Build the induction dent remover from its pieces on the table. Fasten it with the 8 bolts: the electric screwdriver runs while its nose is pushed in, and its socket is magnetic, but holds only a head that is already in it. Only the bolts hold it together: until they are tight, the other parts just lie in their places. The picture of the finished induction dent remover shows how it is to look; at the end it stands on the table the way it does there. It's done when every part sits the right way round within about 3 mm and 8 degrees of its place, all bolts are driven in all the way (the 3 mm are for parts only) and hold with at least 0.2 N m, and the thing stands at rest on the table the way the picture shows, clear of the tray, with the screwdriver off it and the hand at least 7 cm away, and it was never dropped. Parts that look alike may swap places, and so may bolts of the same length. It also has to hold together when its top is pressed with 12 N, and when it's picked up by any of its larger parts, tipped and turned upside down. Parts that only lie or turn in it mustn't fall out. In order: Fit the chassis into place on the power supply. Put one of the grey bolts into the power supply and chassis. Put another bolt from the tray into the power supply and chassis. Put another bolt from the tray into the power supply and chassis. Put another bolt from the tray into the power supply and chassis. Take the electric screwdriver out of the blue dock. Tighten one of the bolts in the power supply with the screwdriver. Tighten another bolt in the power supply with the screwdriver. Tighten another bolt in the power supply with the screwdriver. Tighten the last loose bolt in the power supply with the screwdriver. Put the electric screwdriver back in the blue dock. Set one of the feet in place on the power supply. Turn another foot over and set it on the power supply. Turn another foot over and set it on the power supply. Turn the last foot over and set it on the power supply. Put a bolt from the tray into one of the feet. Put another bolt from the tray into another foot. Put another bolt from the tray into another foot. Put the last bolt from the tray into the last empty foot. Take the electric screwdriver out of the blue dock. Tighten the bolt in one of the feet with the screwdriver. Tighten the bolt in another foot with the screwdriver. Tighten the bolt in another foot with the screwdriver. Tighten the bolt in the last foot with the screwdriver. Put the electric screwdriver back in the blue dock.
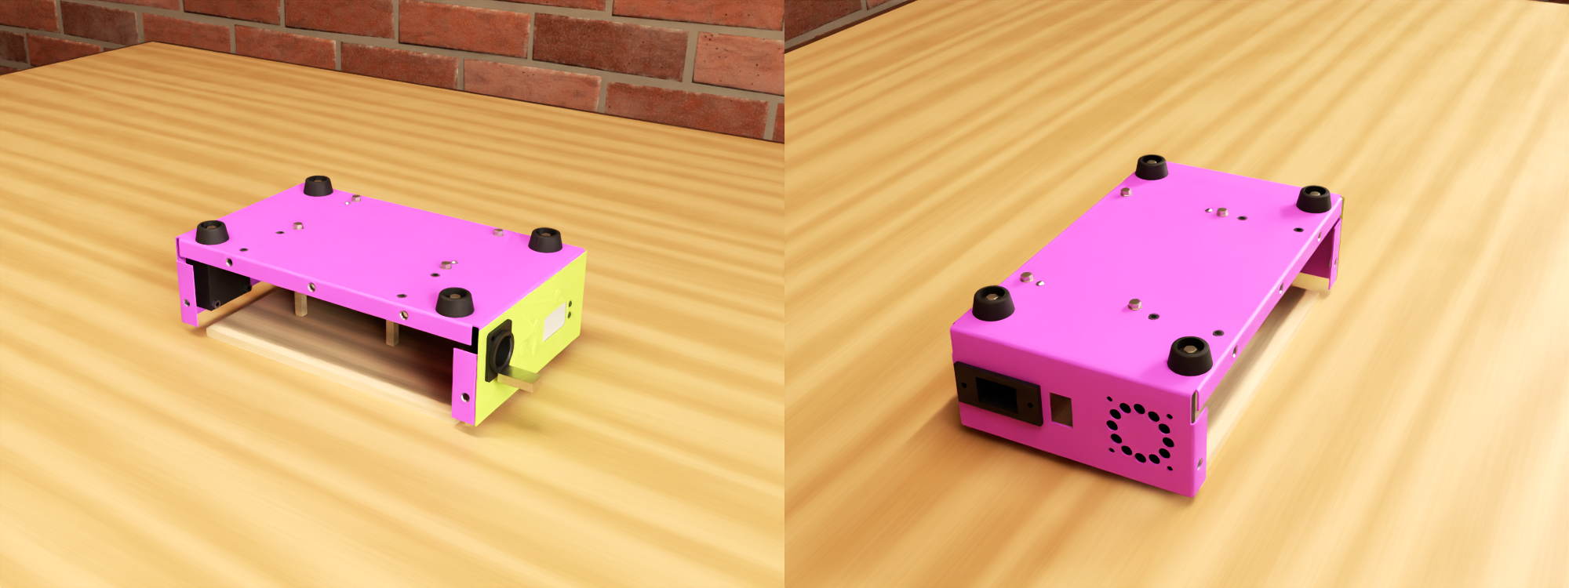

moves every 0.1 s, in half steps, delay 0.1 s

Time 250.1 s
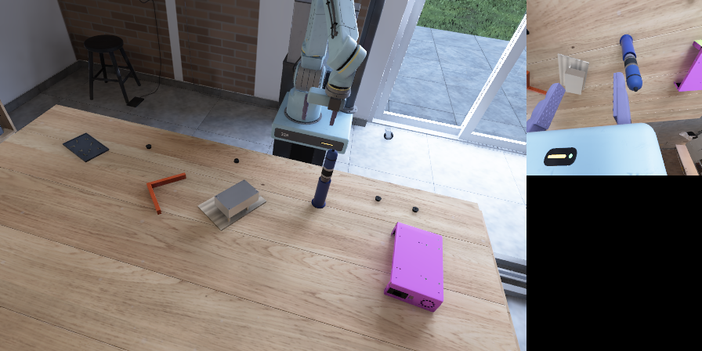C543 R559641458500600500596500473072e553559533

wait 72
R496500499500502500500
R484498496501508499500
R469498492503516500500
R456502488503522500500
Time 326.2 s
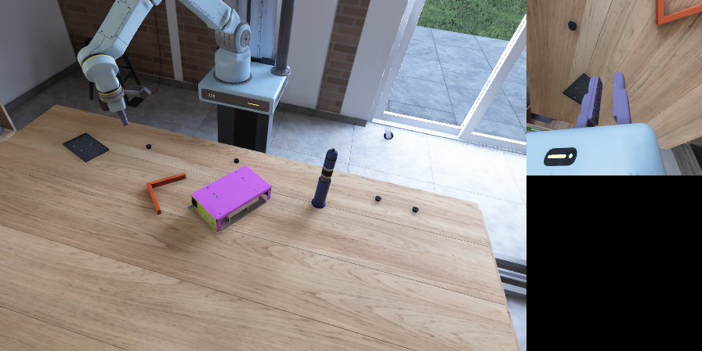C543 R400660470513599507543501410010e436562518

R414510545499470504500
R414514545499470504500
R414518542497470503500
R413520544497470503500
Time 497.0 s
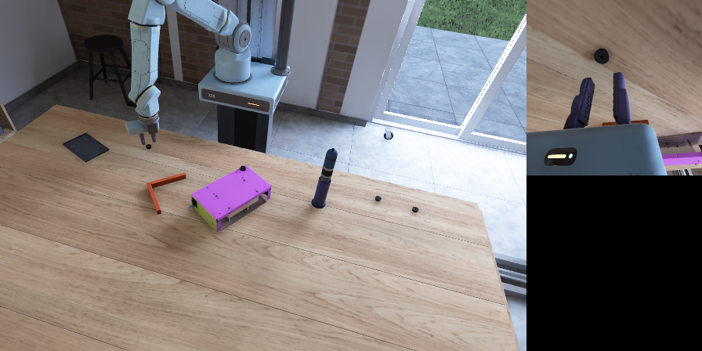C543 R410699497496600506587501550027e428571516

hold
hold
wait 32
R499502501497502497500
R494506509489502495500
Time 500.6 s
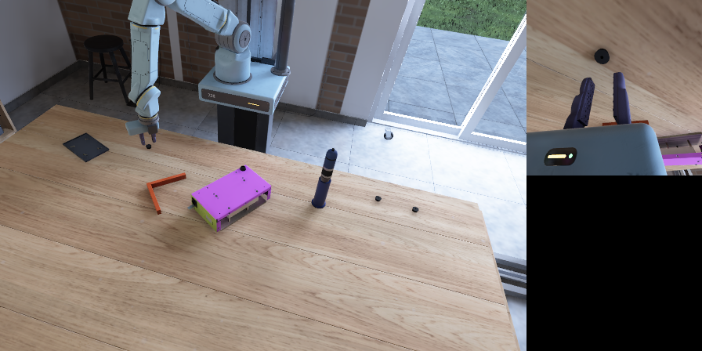C543 R410699497496600506587501550027e428571516

R490508516480500489500
R490510516471500484500
R490514513469500481500
R493516510469500481500
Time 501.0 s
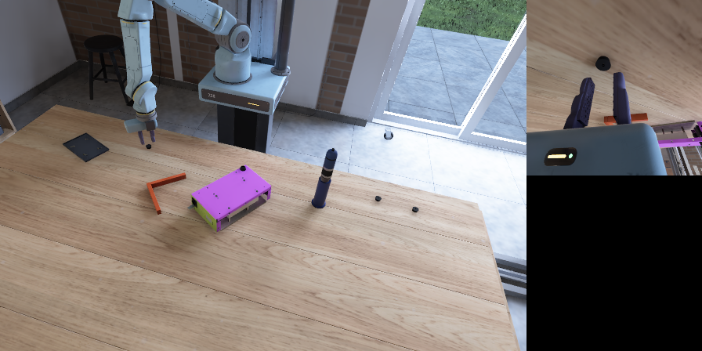C543 R408701500507599487587500549027e410573532

R496516504470500485500
R499518501479500490500
R500522500489500495500
R500520500
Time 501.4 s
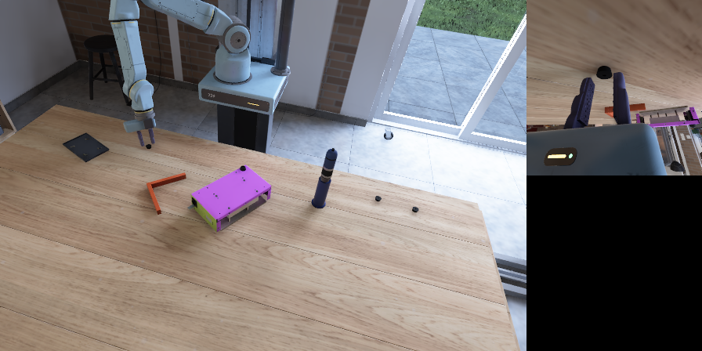C543 R408705500515595472587501549027e397581545

R500514500
R497506497
R494502497
hold
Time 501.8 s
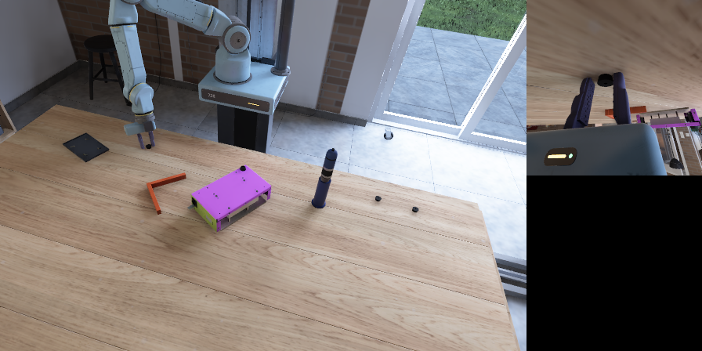C543 R407707500515595471587501549027e396582544

hold
hold
hold
R500500500500500500490
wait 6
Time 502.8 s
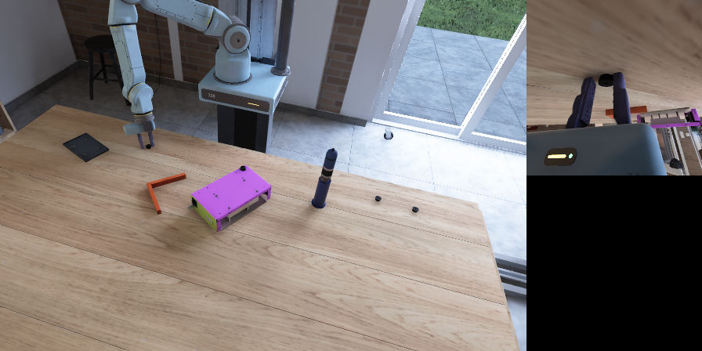C543 R407707500515595471587501549020e396583545

hold
R500500500500500500496
hold
hold
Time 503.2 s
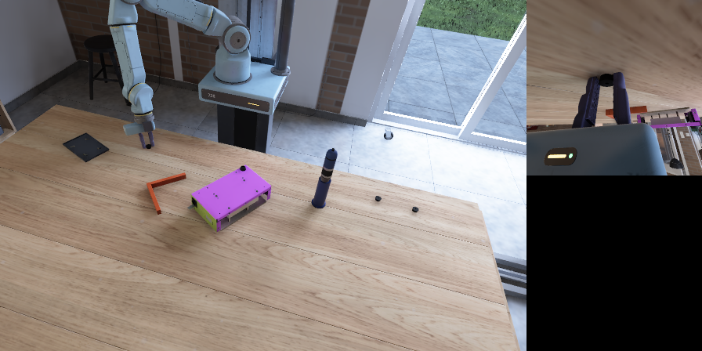C543 R407707500515595471587501549020e396583545

hold
R500500500503500500500
R500498500509500503500
R500498500513500507500
R500496500519500512500
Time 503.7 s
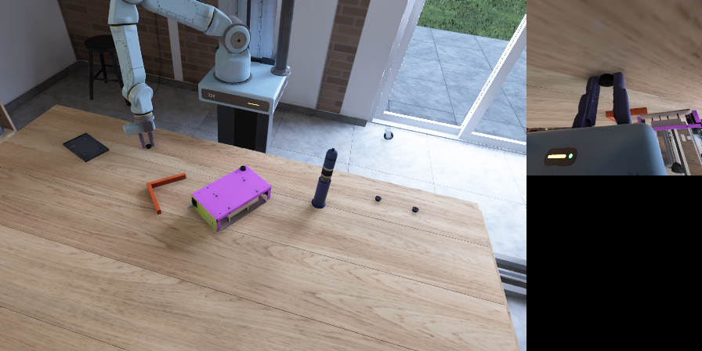C543 R407707500514596475587500549020e397582543

R499494501524500515500
R500494500531500516500
R499496501536500521500
R500496500540500522500
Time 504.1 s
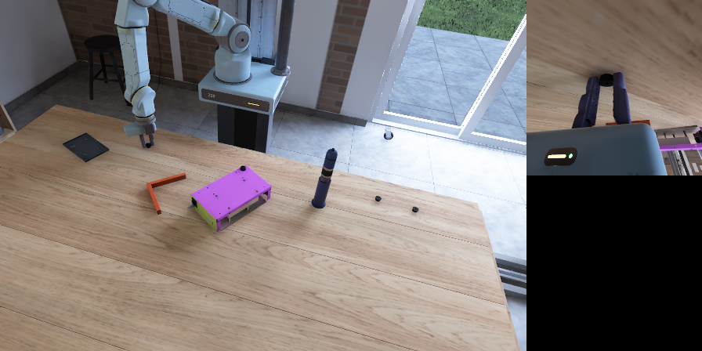C543 R407706501503600494587500549020e411577527

R500494500541500523500
R499494501544500526500
R500494503549498527500e613540415
R500496500550498529500
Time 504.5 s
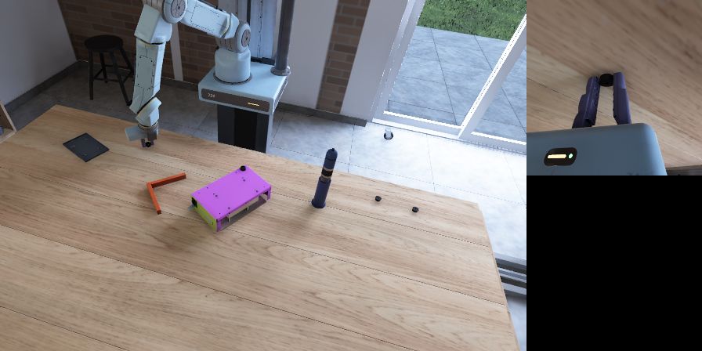C543 R407705501483594529587500550020e441581502

R499498501551500530500
R500500503551500530500
R500500503550500529500
R499502501543500525500
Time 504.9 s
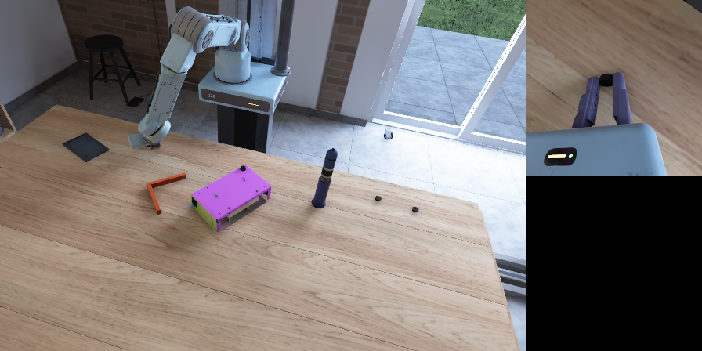C543 R407704501467575557587501550020e456592491

R500504500537500519500
R500504500530500515500
R500504500520498511500
R500504500510498507500
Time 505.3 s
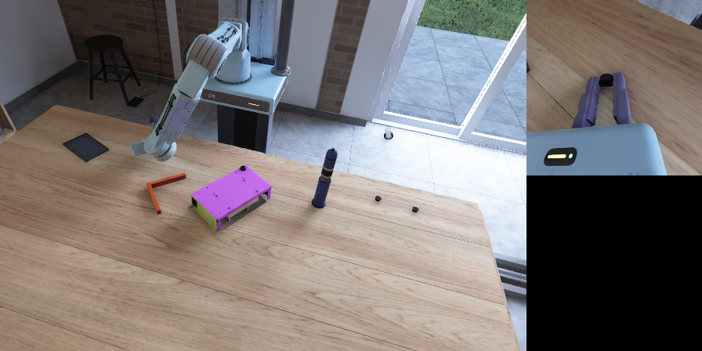C543 R406705501457552574587500550020e467609484

hold
R499500501
hold
hold
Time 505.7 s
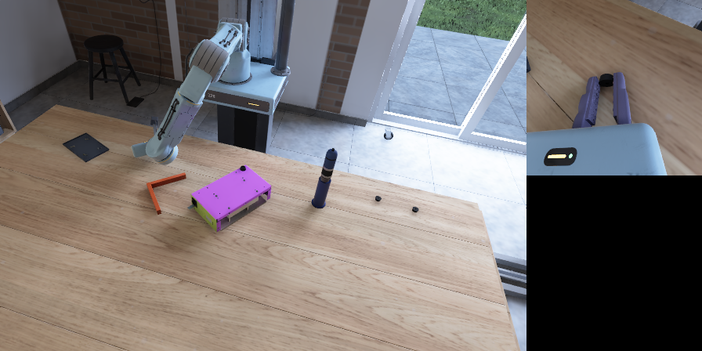C543 R406705501456550574586501550020e468611484

hold
R500502500
hold
R500504500
hold
R500500500
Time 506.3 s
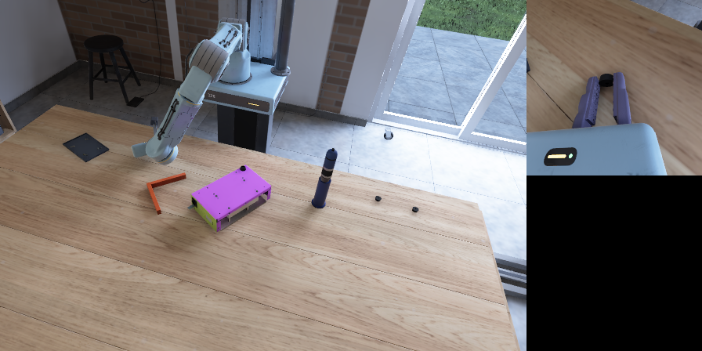C543 R406705501456550574586501550020e467611484

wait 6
R500500500500500500514
R500500500500500500503
R500500500500500500507
R503500500
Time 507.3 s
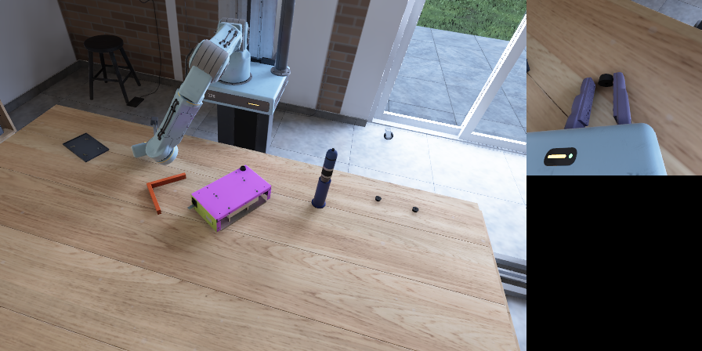C543 R406705501456550574586501550024e467611484

R504500501
hold
hold
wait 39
R500500500497500497500
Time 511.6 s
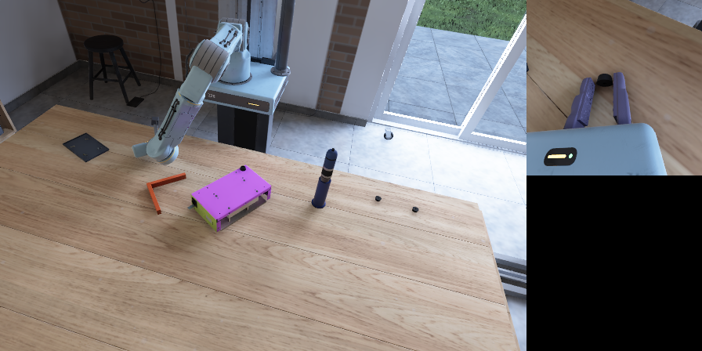C543 R407705501456550574586501550027e468611484

R500500500490500493500
R500500500484500490500
R500500500479500488500
R500500500473502485500
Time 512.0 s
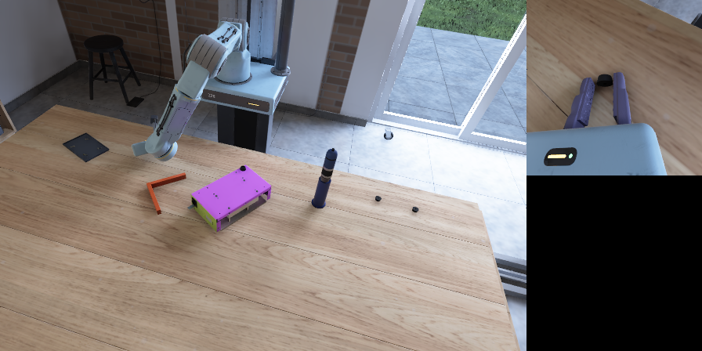C543 R407706501459559570586500550027e464604486

R500500500467502482500
R501500501461500479500
R501498501457500475500
R499498501453500474500
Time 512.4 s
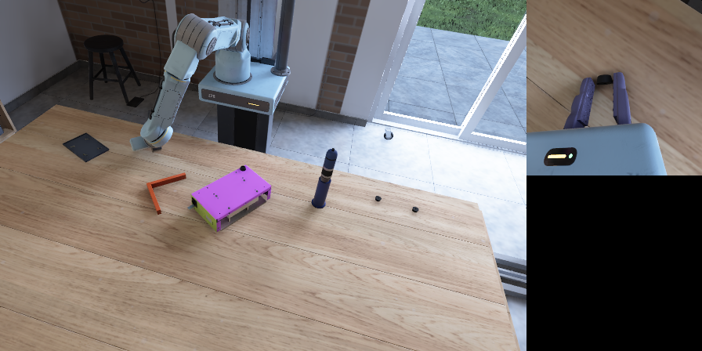C543 R407706502469580552587501550027e453590493

R497498500451500473500
R497500503451500473500
R499500504451500473500
R499500504456500474500
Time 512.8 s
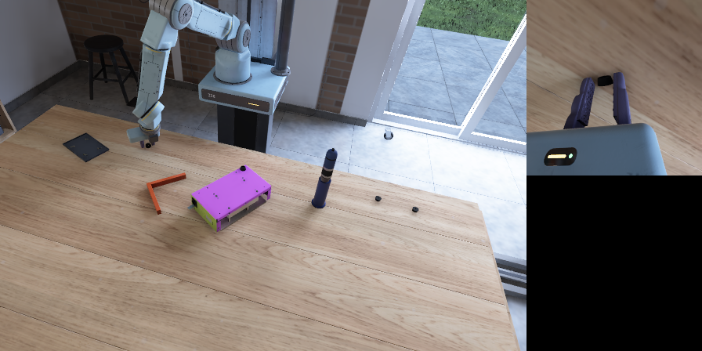C543 R407705502485596524587501550027e437579504

R497500503459500477500
R499504501463500478500
R499504501464502479500
R499504501469502481500
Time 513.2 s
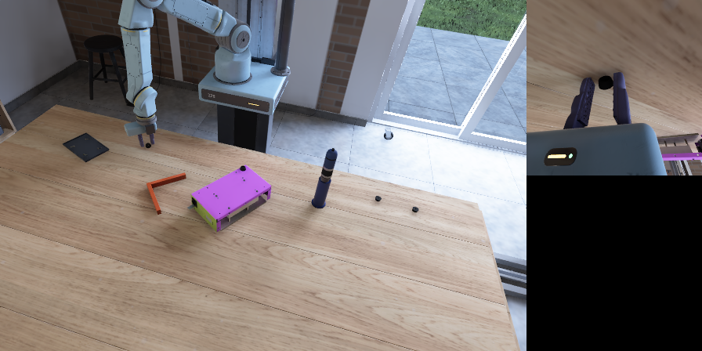C543 R407706502504599490587501550027e408577531

R500504500471500484500
R500506500476500485500
R500504500481500488500
R500504500484500490500
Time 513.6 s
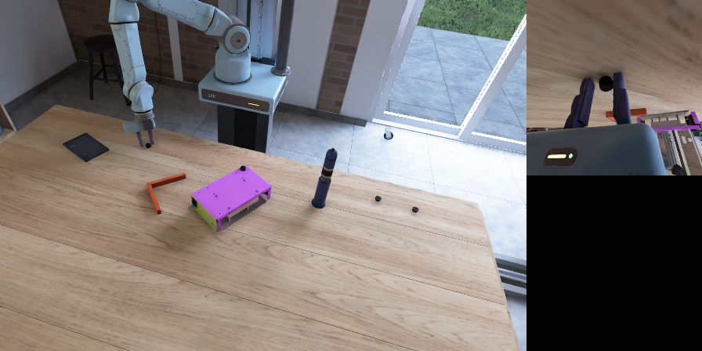C543 R406706502514595473587501549027e397581545

R500502500487500493500
R500502500493500496500
hold
hold
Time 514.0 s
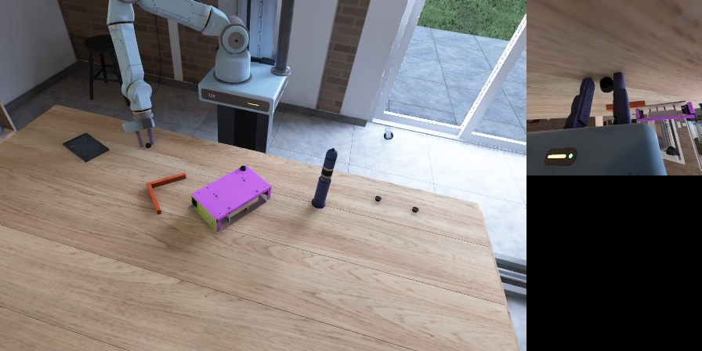C543 R406707503519592465587501549027e390586555

hold
hold
R500500500500500500488
hold
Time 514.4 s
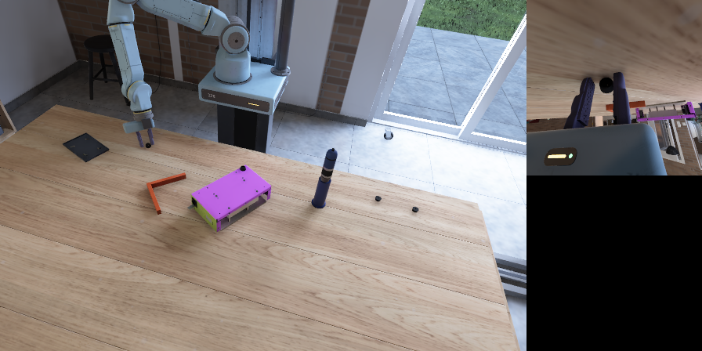C543 R406707502519592464587501549021e390586555

hold
R500500500500500500495
hold
hold
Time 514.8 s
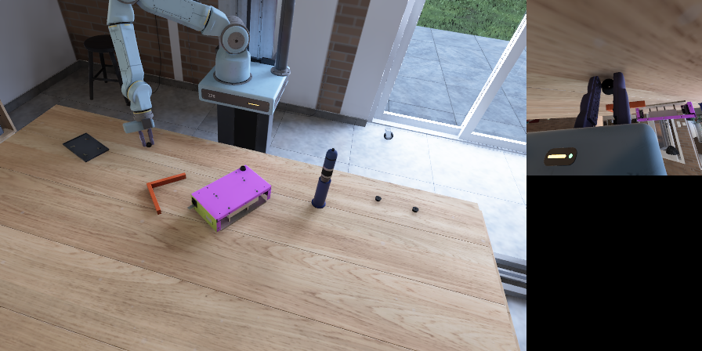C543 R406707502519592464587501549018e390586555

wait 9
R500498500
R500492500
R500486500
R501478501
R501470501
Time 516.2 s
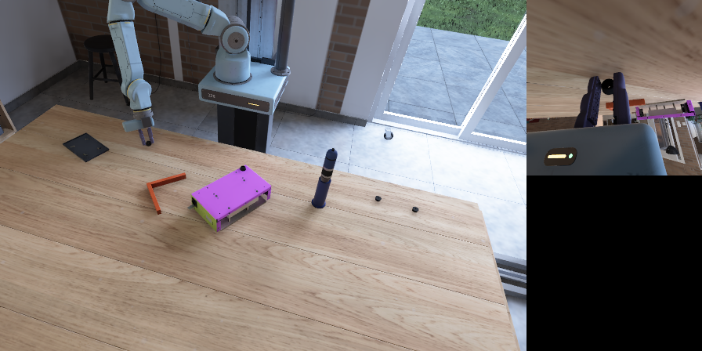C543 R406704502519592464587501549018e391584556

R504462499500496500500
R510458493500490500500
R520454488500484500500e521464501
R531452485503478500500
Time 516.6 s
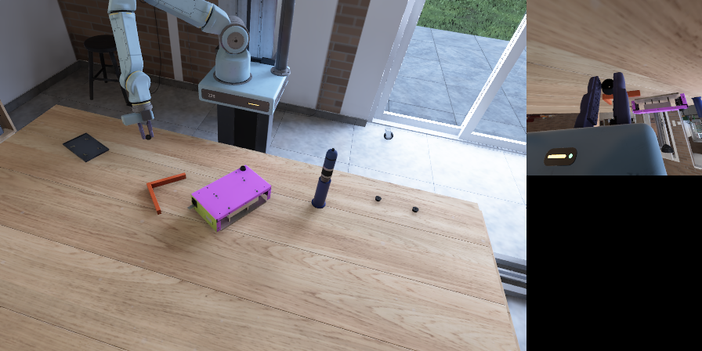C543 R408696502520592465585501553018e393579558

R541452481504470501500
R549454475503462503500
R559458471504456504500
R566460466507454507500
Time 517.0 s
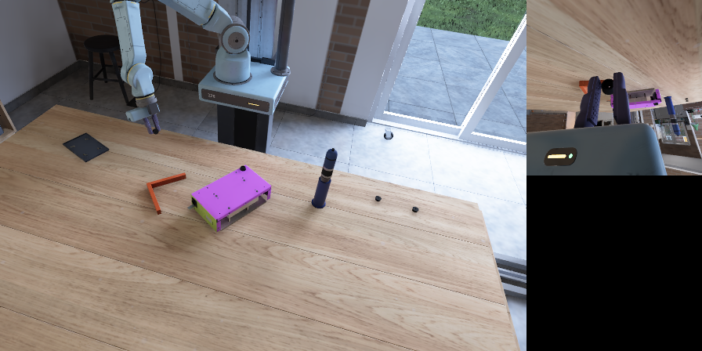C543 R419685496527593475566501575018e402569553

R572464463507452510500
R577468461507448513500
R579472459507448518500
R581476456507448521500
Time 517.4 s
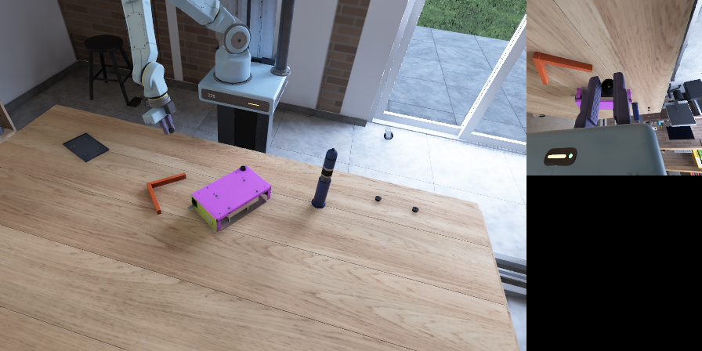C543 R435678488524597491533501594018e416561539

R583480458506452525500
R578484456505454530500e603476430
R580486452501456534500e601484439
R580488449499458535500e592494445
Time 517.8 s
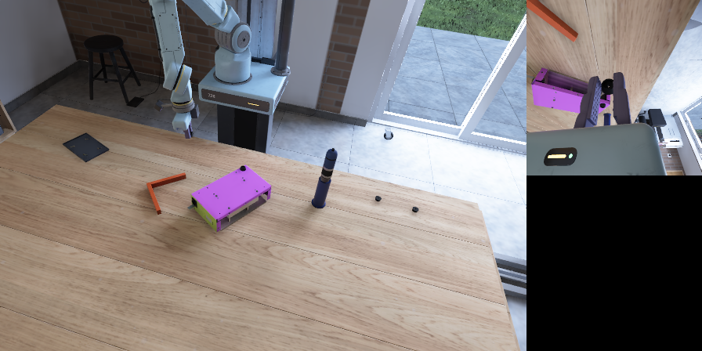C543 R451674479507600499501501600018e432557527

R576490453496464535500e590500450
R571494455492468537500
R570498456491470538500e612500458
R571498455488474538500
